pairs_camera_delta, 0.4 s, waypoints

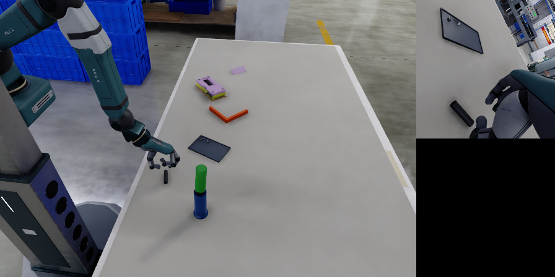R -154 109 993, 2 89 46, 99 -7 8, 14, tips 17 26 106, 17 67 108, 6 43 74. Base. Camera 1551, 0 -75 -66

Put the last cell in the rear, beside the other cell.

position x=+1 y=+40 z=+36 grip=-1 thumb thumb_x=+0 thumb_y=+1 thumb_z=+0 index index_x=+0 index_y=-1 index_z=+0 middle middle_x=+0 middle_y=+0 middle_z=+0
